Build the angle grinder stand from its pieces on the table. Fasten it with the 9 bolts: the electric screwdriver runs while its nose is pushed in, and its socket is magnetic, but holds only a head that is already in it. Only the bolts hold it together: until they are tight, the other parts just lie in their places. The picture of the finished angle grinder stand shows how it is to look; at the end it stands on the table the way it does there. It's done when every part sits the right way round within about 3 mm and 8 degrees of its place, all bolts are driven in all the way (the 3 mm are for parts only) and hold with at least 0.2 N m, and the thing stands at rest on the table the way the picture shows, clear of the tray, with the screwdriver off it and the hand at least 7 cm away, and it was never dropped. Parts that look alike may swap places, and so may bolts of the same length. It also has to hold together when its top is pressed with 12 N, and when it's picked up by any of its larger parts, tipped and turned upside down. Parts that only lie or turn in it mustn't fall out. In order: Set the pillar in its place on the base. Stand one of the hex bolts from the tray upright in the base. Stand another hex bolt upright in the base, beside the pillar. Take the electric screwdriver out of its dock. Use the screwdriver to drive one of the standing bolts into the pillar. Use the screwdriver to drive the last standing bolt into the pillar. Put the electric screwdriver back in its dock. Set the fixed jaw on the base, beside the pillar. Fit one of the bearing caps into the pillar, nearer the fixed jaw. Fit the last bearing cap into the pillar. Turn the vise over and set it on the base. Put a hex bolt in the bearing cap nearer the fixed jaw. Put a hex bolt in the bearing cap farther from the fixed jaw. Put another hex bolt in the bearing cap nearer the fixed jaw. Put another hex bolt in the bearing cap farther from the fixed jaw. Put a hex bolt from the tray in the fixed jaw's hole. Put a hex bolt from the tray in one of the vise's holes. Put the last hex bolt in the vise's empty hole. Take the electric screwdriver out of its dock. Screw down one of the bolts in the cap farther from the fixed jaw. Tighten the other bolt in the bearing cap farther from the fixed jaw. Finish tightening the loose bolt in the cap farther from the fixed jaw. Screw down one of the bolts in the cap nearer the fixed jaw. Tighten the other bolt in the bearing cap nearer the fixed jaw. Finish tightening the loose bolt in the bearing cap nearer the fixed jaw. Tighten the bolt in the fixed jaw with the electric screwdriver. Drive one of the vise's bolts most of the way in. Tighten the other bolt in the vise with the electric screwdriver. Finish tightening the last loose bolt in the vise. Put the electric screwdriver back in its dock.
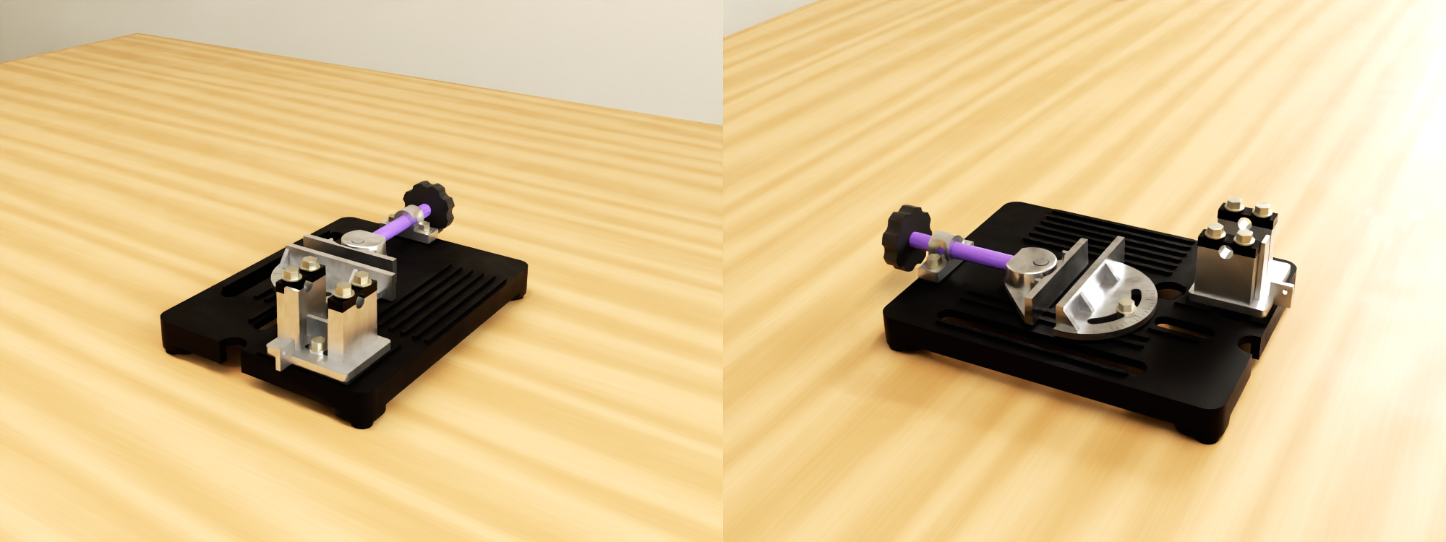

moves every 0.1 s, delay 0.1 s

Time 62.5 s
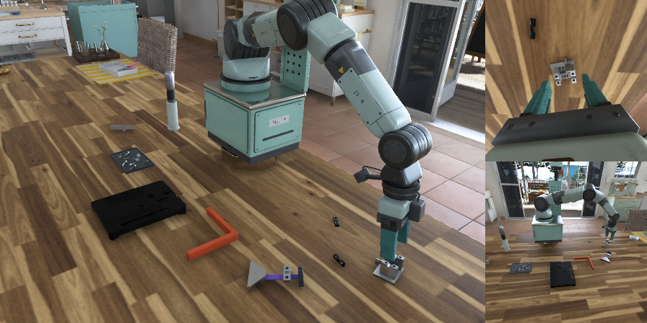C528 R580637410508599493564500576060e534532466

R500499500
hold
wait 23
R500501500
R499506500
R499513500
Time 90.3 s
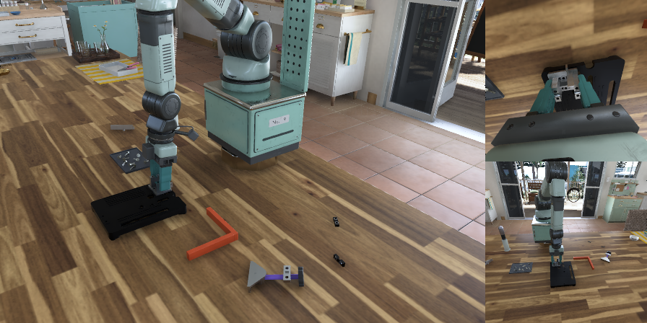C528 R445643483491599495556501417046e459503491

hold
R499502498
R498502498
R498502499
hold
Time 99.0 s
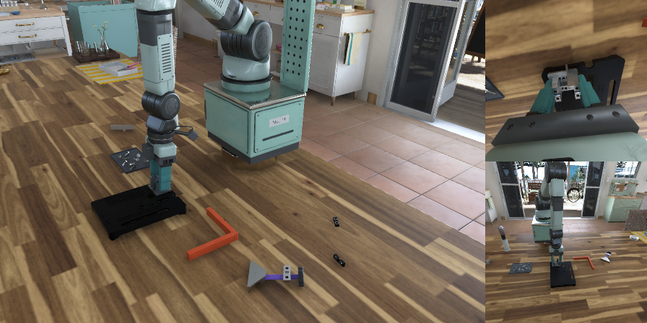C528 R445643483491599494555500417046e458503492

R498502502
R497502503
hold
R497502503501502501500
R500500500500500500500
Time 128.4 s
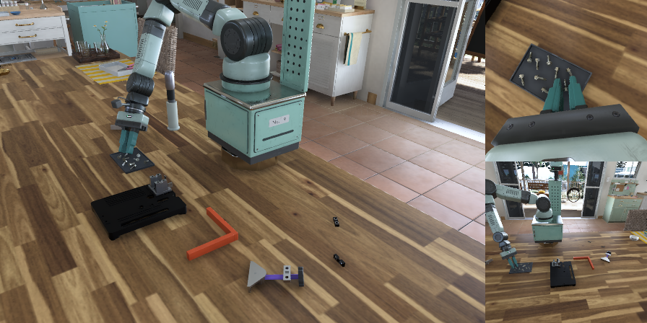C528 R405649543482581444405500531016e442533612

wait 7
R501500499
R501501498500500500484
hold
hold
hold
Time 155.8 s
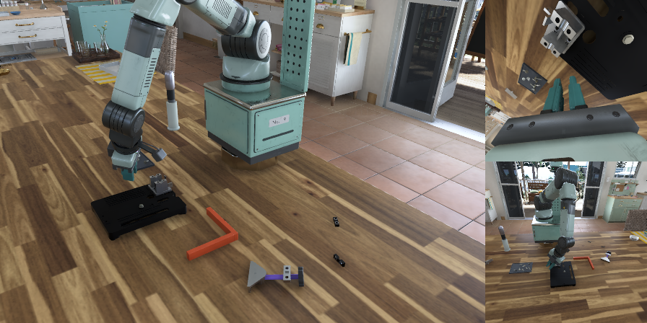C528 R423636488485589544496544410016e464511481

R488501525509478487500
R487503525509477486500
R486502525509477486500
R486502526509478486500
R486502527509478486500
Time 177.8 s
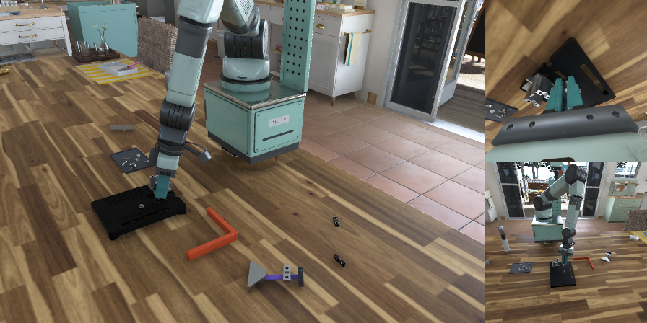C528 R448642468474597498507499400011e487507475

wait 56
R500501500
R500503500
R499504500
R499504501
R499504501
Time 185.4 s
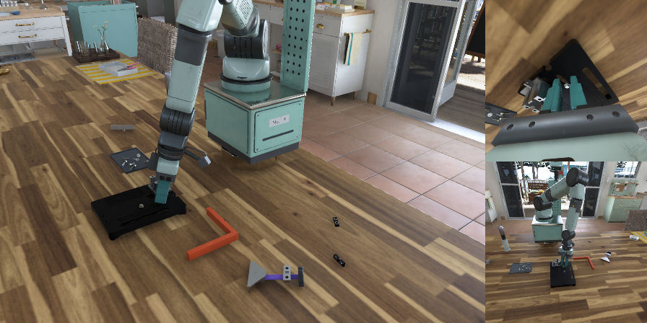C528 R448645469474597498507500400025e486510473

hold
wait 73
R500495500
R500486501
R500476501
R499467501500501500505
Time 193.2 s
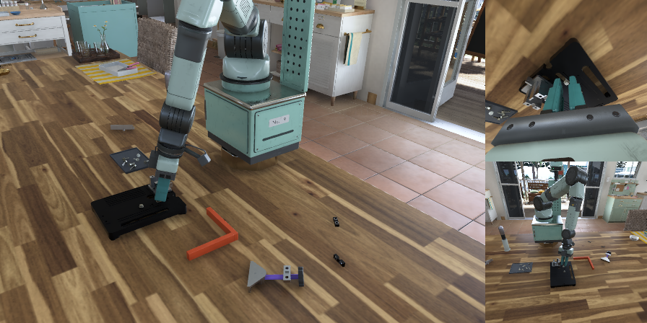C528 R448642469475597498507499400016e487508474

R493466505500502500500
R485472512501503499507
R476475520502505499500
R470476527503507498506
R468478533502507498500e467481536
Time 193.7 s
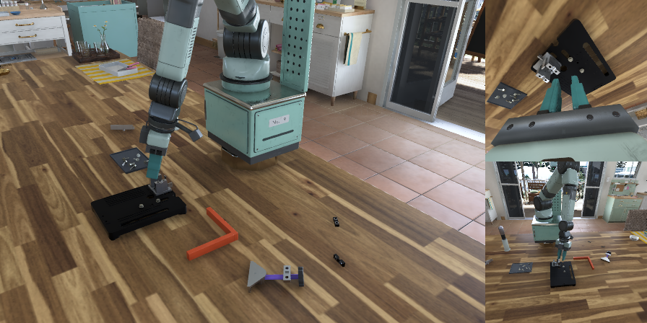C528 R442627474475597500502500400023e482494487

R465478540502508498505
R467481542502508498500
R471483542502508497505
R473483544502508497500
R474482546502508497506
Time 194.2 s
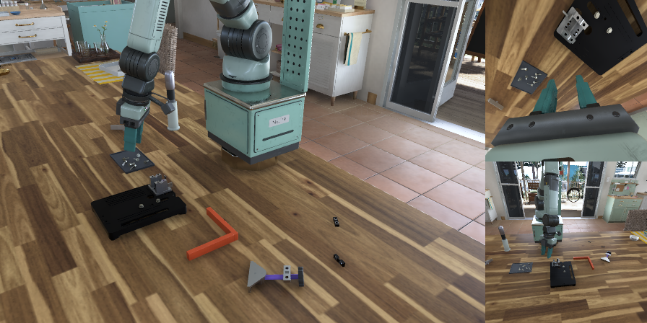C528 R426616494480598506489504401039e467485507

R477481548501508497500
R479480549501508497505
R483482550501508497500
R486484552500508496504
R490487553500507496500
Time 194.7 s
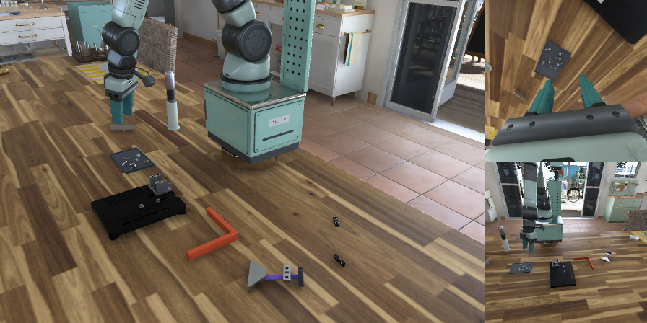C528 R414606522487599511474507404054e462478532

R491488553500507497500
R495487553499508497500
R498485553499508497500
R502485553499507498500
R505486553498507498500
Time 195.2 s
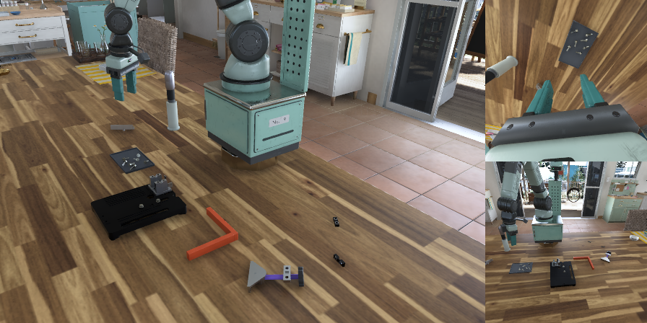C528 R412599547494599510462507408054e464475545

R511487554498507497500
R515488553498507498500
R519489551498507498500
R523490552497508498500
R527492550497507499500
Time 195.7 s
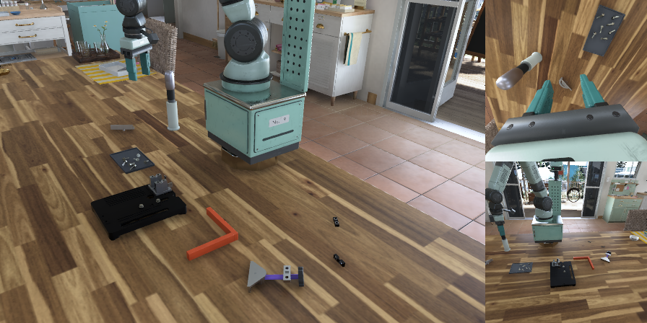C528 R418593575499600507451505413054e471472557

R530494547497507499500
R529497541498506500500
R527499538498506500500
R521501529498505500500
R512502518
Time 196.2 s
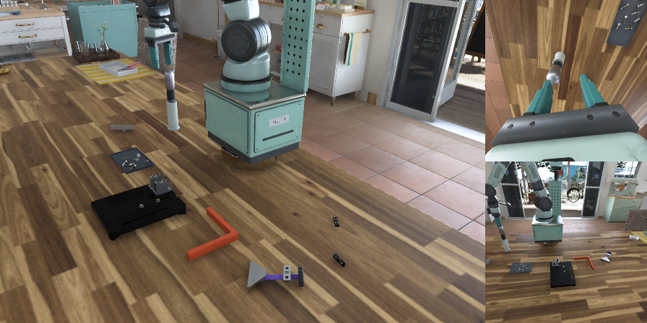C528 R435590600500600501440501420054e479471566

R505502509500501500500
hold
R500500500
hold
hold
R500500500
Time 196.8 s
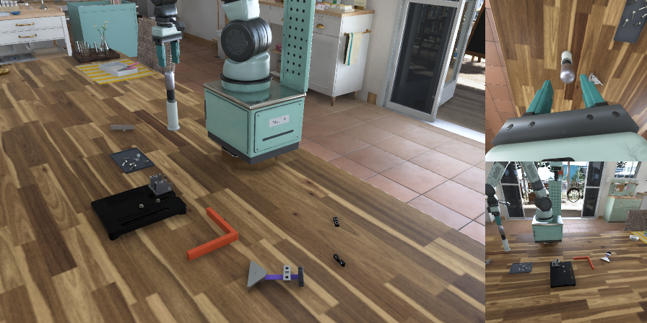C528 R437591603500600500439500421054e479471567

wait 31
R500503500
R500509499
R499517499
R499526499e483509515
R499532500
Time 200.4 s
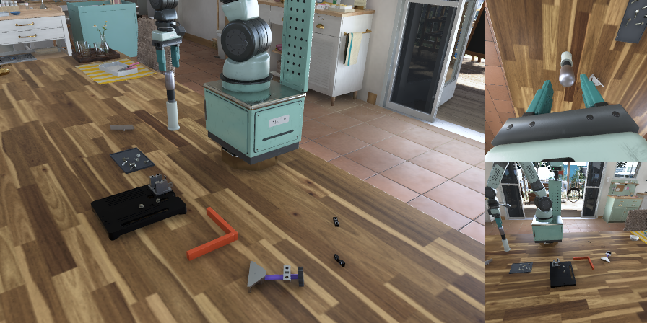C528 R437597603500600500439500421054e474473570

R499532500
R499529499500500500500
R499524499
R499520500
R499517500500500500500
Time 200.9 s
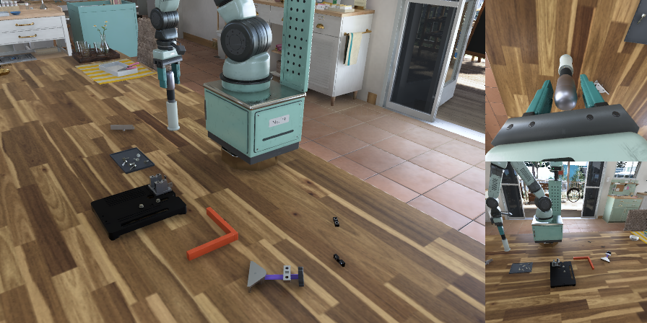C528 R436610602500600500439500421054e466479577

R499516500
R499511500
R499506500
R500503500
hold
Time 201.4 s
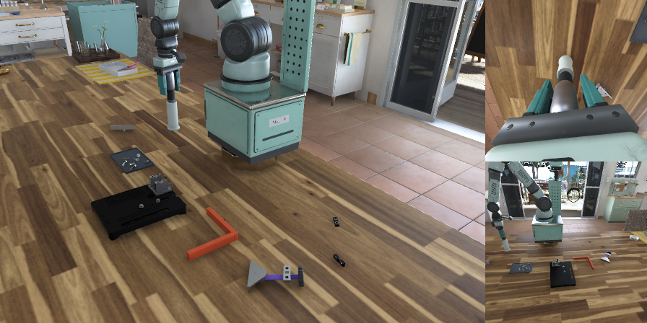C528 R436617602500600500439500421054e461483581

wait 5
R500500500500500500460
R500500500500500500460
R500500500500500500460
R500500500500500500460
hold
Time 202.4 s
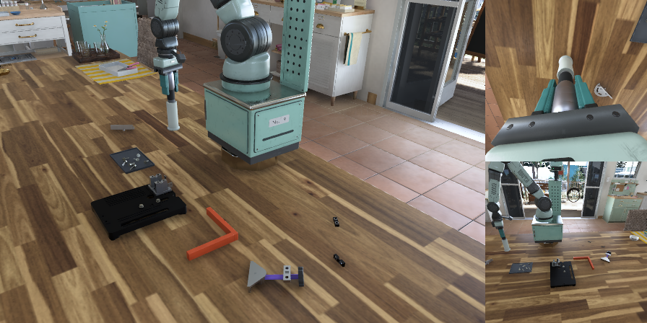C528 R436617603500600500439500421034e461483581

hold
hold
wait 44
R499493499
R499484499
R499472500
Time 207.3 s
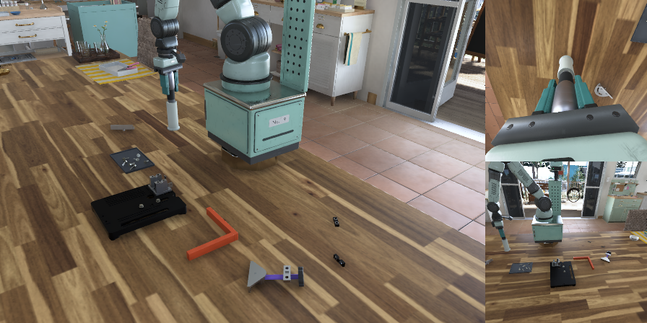C528 R436615602500600500439500421034e462481579

R500463501
R500459500
R501460499
R501461499
R501461499
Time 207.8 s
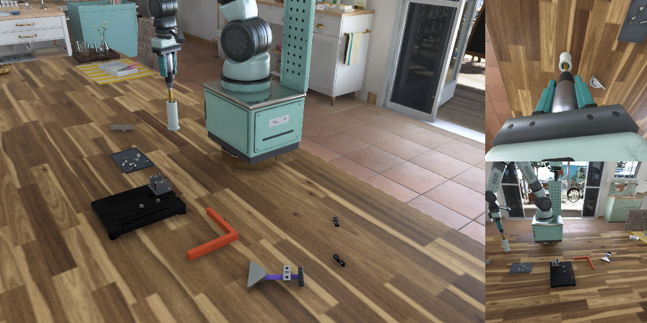C528 R436598602500600500439500421034e473474571

R497466497500499500500
R491477493500497500500
R480489485500493500500
R471498478500489500500
R466503470500486500500
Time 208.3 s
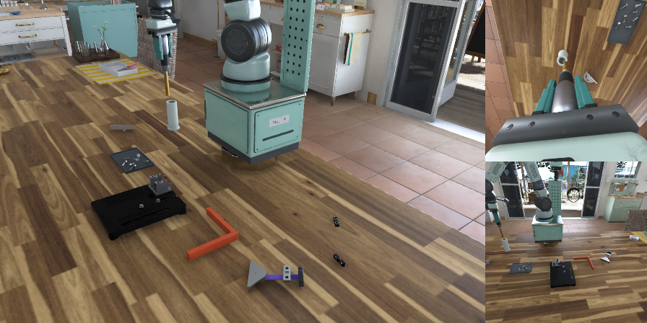C528 R430584598500600500444500417034e479470564

R464504464500484500500
R467506458500484500500
R471507452499483500500
R477507448499483500500
R483506448500484500500e489503491
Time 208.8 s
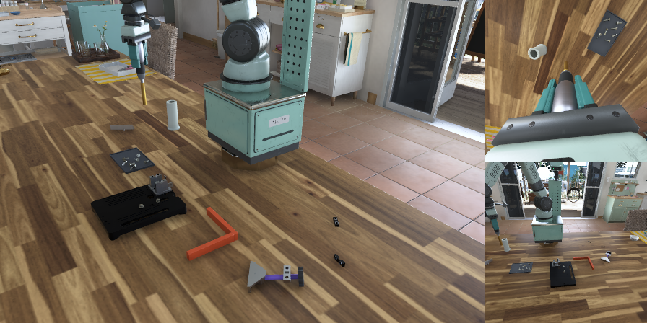C528 R413587577500600500471500404034e470473560

R487506447500484501500
R488507446500483501500
R492508446499484500500
R495509443499483500500
R496509444500484500500
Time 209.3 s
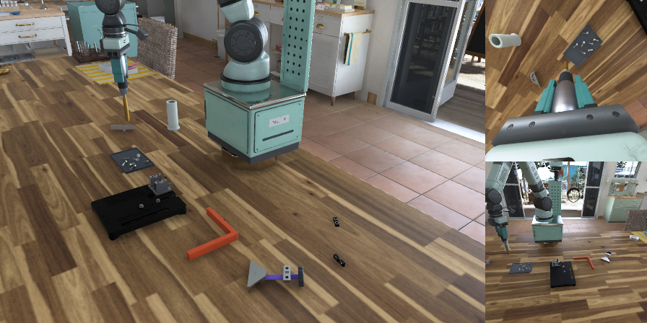C528 R407591552500600500497500400034e465475555

R495508444500484500500
R497506445500484500500
R502506445499484500500
R509506446499485500500
R512505446500485500500
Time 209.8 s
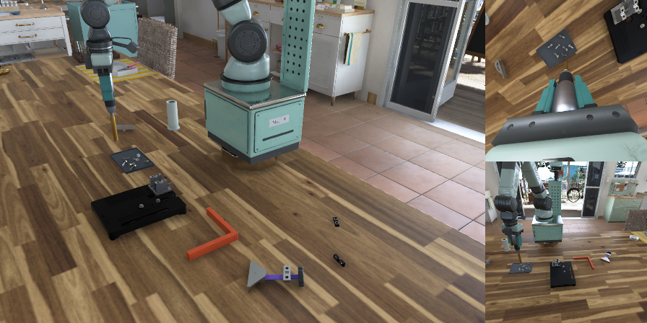C528 R405596520500600500528500404034e457479542

R515505445500484500500
R517505446500485500500
R519506449499485500500
R522508449499485500500
R525507451500485500500
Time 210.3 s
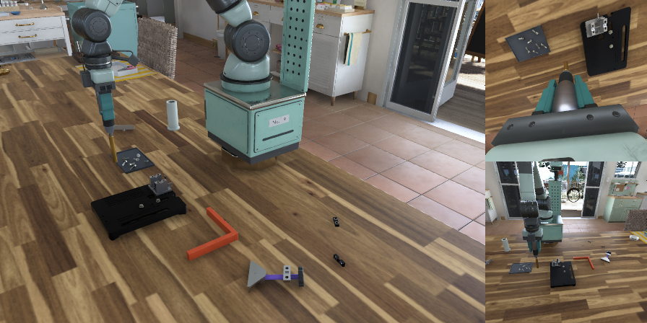C528 R414599492500600500554500416034e455482530

R528506450500486500500
R530506452500486500500
R531507454500486500500e502509475
R530507460500487500500
R525505469499490500500
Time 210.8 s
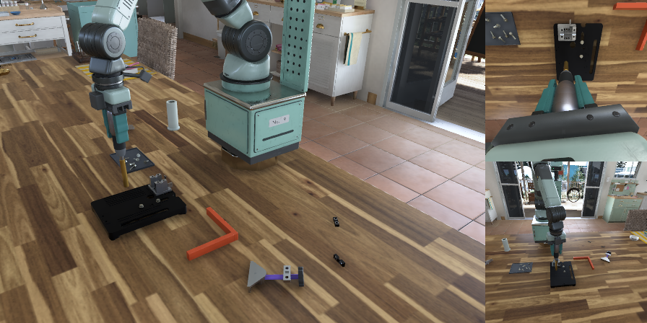C528 R427603469500600500572500431034e456486518

R516506480499494500500
R508509490
R501508498
hold
R500500500
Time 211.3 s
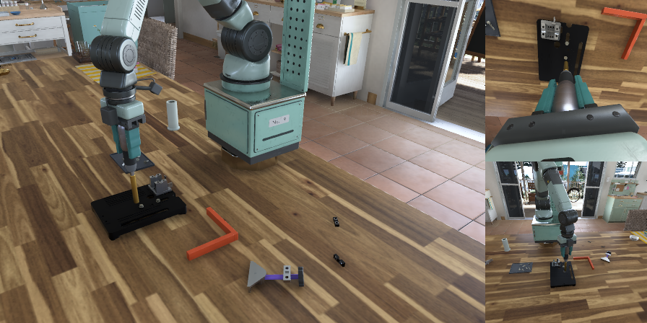C528 R434607459500600500578500438034e456489511

hold
hold
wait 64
R502502503
R504505505
R505506506
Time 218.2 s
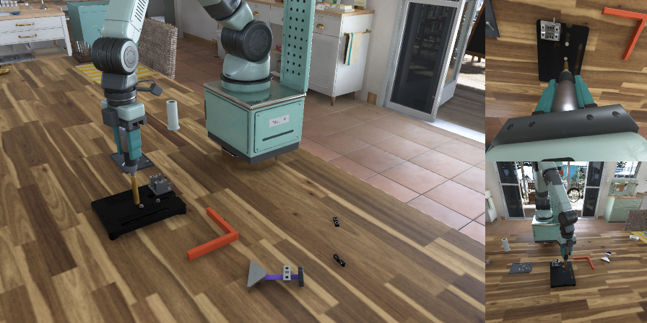C528 R435608460500600500578500438034e456489511

R504506504
R502505503
R501504501
R500502500
R501504500
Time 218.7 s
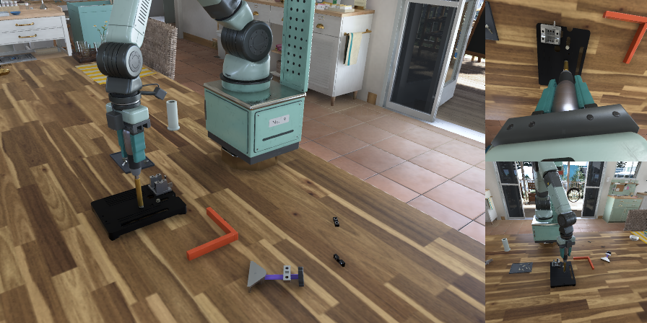C528 R436610461500600500578500438034e456490511

R500505500
R500505500
hold
hold
hold
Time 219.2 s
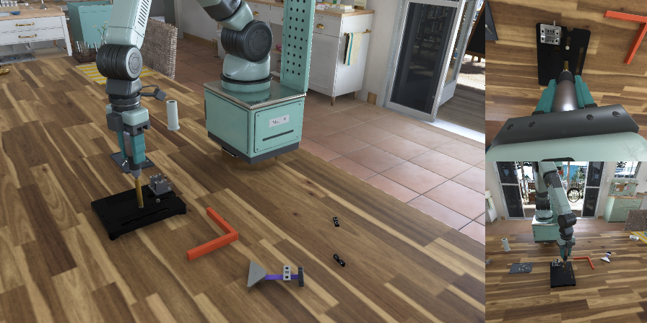C528 R436611461501600500578500438034e456490510

hold
hold
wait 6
R500497500
R500491499
R500483499
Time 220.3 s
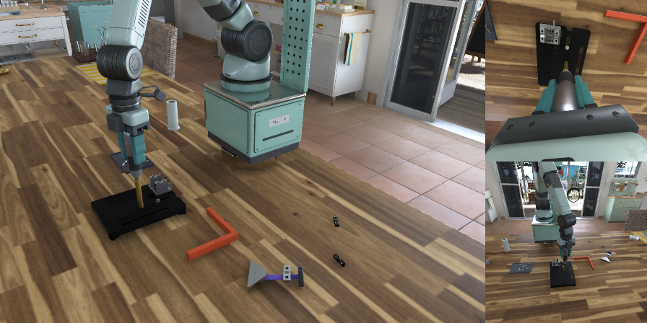C528 R436611461500600500578500438034e456490510

R500475499
R500470499
R500467500
R502472505
R503481512500501500500
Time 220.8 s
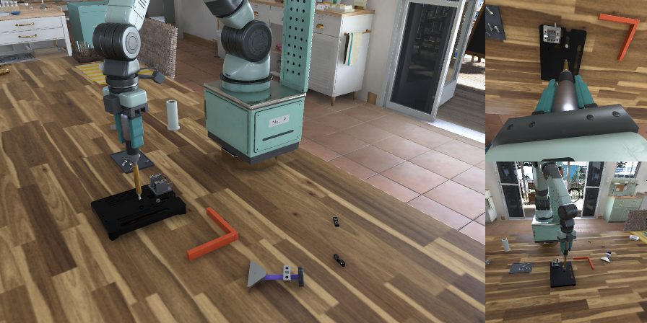C528 R436599461500600500578500438034e461484515

R505490522500502500500
R506496531500503500500
R506499536500504500500
R507499533500504500500
R507502525501503500500
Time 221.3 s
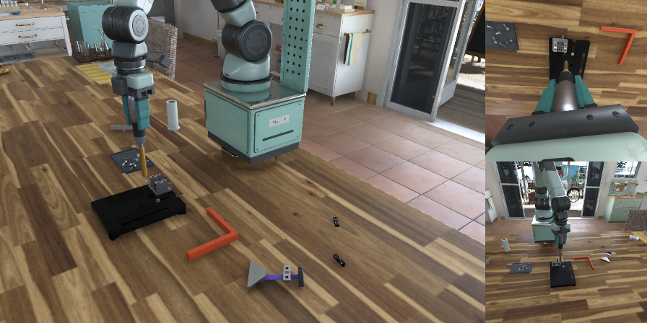C528 R439594473500600499576500435034e467478524

R505507515501502500500
R502513507
R500515503
R499515500
R500514500
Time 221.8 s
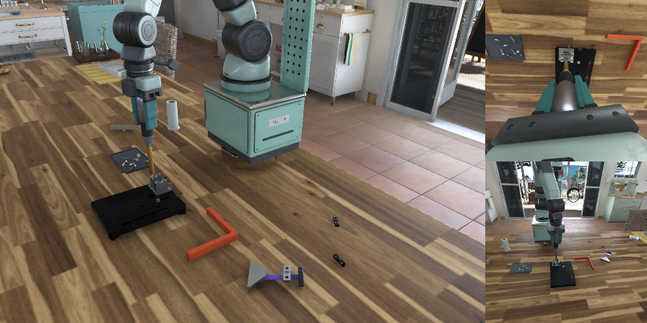C528 R441599481500600500574500432034e467477526

R500509501
R500503501
hold
hold
hold
hold
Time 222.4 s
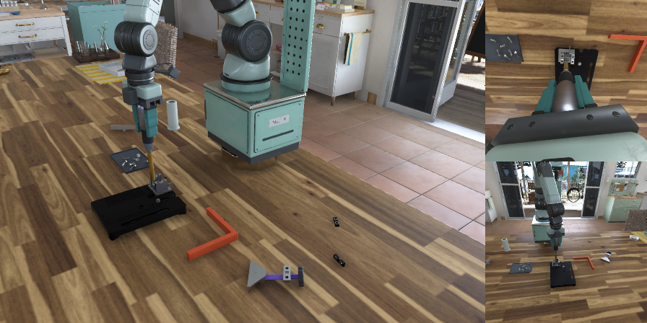C528 R441603481500600500574500432034e465479524

hold
hold
hold
hold
hold
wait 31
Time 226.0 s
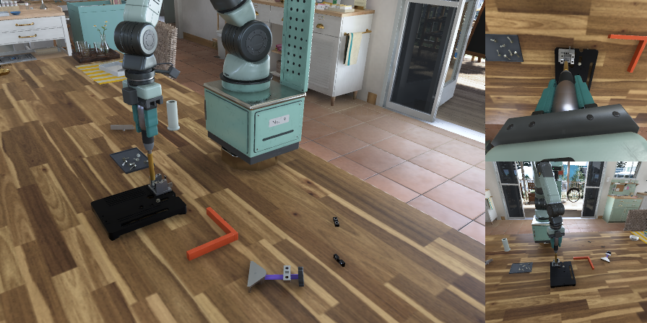C528 R441603481500600500574500432034e465479524

hold
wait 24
R500500500
R500502499
R500504499
R500504500
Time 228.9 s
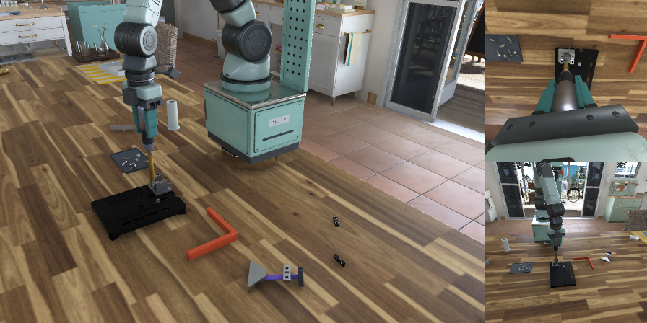C528 R441604481500600500574500432034e465479523

R500503501
R499501500
R499501500
hold
R500500500
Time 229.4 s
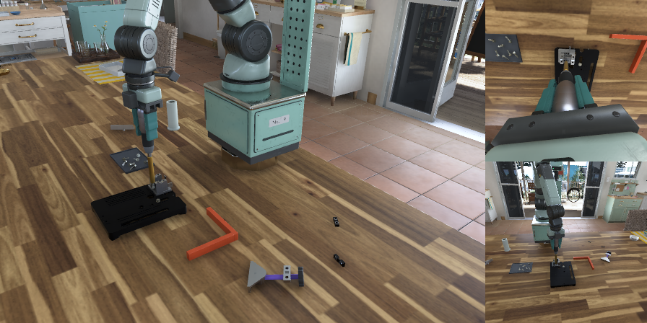C528 R441605481500600500574500432034e464480522

R500500500
R500501500
hold
R500499500
hold
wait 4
